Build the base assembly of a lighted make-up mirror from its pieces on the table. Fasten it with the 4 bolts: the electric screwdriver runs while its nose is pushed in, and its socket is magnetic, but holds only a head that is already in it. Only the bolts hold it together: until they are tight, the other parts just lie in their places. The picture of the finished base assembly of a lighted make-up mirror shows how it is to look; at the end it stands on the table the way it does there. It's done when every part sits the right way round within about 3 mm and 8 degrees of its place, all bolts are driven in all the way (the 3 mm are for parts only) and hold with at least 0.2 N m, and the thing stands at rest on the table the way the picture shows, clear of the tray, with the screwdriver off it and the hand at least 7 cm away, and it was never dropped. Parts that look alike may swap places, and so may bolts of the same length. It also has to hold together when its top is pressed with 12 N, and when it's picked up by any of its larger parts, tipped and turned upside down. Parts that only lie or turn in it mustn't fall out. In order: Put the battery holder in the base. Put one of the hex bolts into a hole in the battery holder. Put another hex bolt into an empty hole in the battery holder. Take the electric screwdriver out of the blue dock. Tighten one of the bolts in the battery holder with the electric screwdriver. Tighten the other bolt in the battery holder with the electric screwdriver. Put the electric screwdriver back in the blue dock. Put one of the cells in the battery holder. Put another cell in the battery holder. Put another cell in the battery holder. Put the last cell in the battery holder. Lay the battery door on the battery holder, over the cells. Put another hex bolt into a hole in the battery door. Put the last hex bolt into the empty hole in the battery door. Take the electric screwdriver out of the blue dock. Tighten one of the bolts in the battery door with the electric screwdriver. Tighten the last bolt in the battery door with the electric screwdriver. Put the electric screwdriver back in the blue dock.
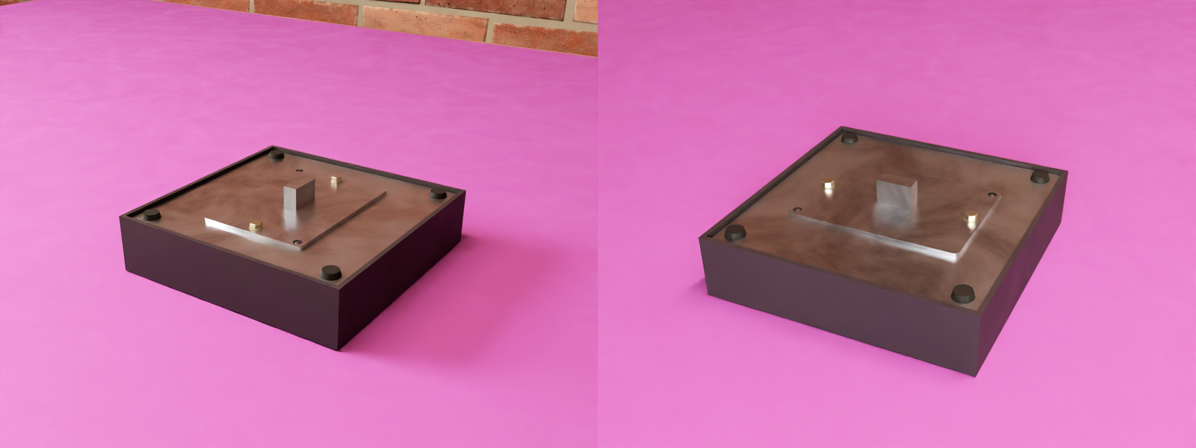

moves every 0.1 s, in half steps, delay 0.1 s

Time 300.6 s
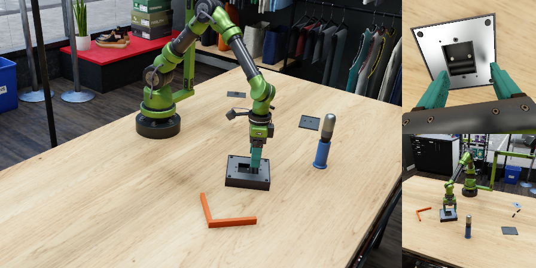C529 R557671520502600500506500600071e514570568

R565496579500484494500
R563500584500484494500
R560504590500482494500
R557504593502482493500
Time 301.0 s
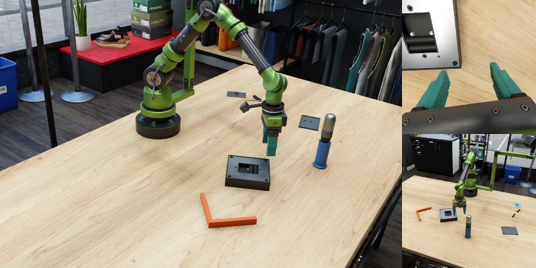C529 R571671538506600500494501600071e516569575

R551506595502484493500
R547506594502484493500
R540506598503482494500e508502537
R534504598501482496500
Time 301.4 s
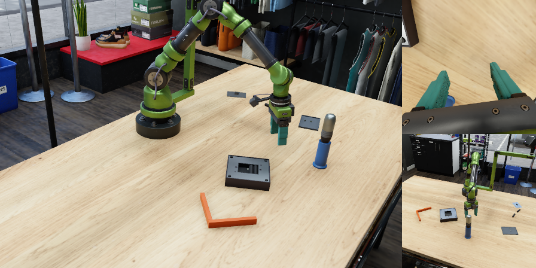C529 R581672559510599502481500598071e517569582

R528504601500484494500
R527502602502484493500
R521500605503484494500
R517500606503484494500
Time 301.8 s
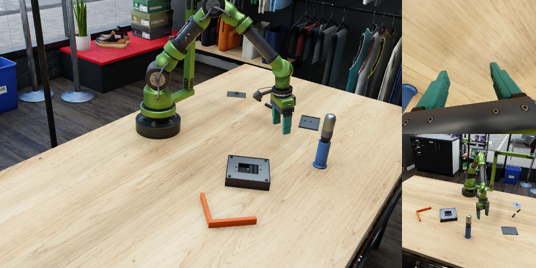C529 R587673581514599504469500595071e518569590

R511502606503484494500
R506502606503482494500
R500502606503482494500
R496502607503484494500
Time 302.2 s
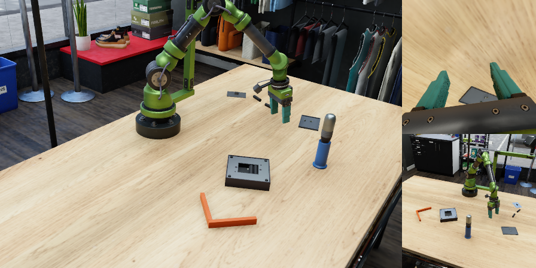C529 R588673604517598508457500590071e517569597

R487502607503484494500
R482502604503484494500e493498521
R479502604503484494500e497500508
R478502603504484496500e503504506
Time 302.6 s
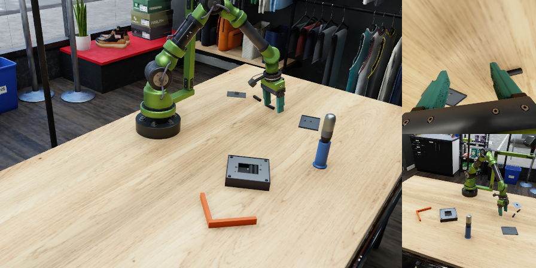C529 R585673627520597512447501585071e515569602

R478508594503486497500e508508509
R481514580503488497500e513512510
R489520561503492497500e517514509
R500522540
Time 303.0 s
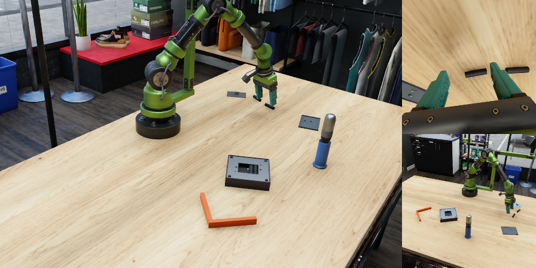C529 R581676644521597515440500580071e518571604

R504520521500498500500e517516503
R504514510
hold
hold
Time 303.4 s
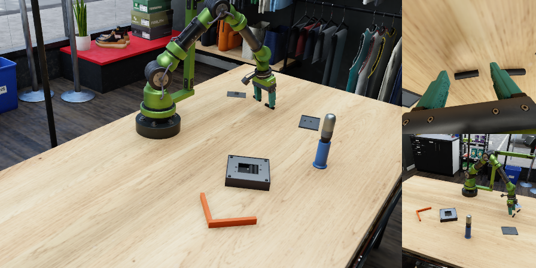C529 R581679647521597515439500579071e520574605

R500500500
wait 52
R501502501501500499500
R507502502504500496500
R511504503507500490500
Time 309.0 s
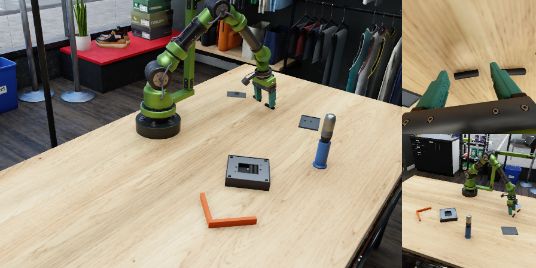C529 R582680648522596517439500579071e521574604

R518506504510500487500
R521508505511500486500
R518512504509500489500
R510512504504500493500
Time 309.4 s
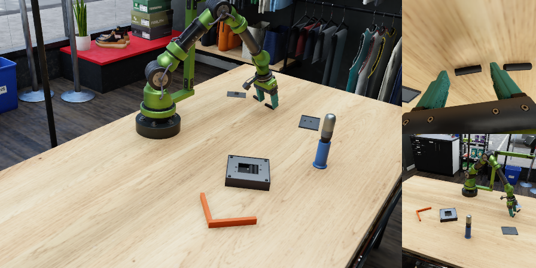C529 R586681649531592524439500579071e522574603

R504510501
R500506500501500499500
R500504500
R500504500
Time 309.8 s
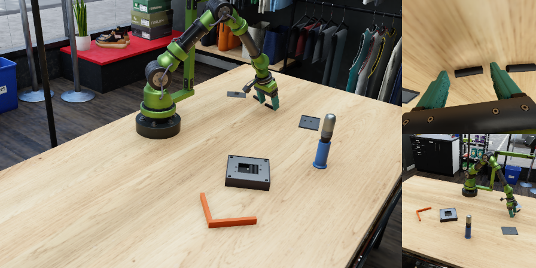C529 R586683649532592525439500579071e523575603

hold
hold
R500500500500498500460
R500500500500498500460
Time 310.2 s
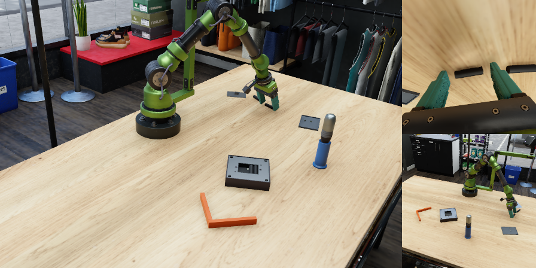C529 R586683649532592525439500579071e523575603

R500500500500500500460
hold
R500500500500500500460
R500500500500500500490
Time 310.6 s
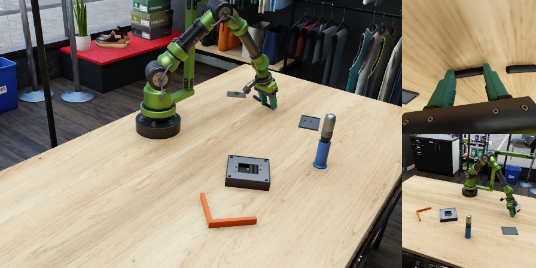C529 R586683649532592525439500579047e523575603

R500500500500500500490
R500500500500500500490
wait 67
R500498500
R500494500
R500484497500502500500
R501472496500504500500
R504462484499512501500
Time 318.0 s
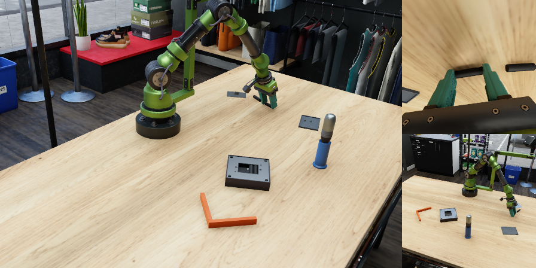C529 R586681649532591525439500579047e521574603

R509458469499524501500
R515458449499536504500
R521462432498548507500
R524466421498556507500e480486494
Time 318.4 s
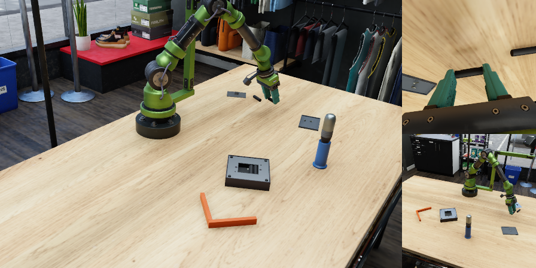C529 R589672640534592517457499590047e515569602

R519472417498558507500
R517478414500560506500e493492487
R512484415501560507500
R508488414501560507500
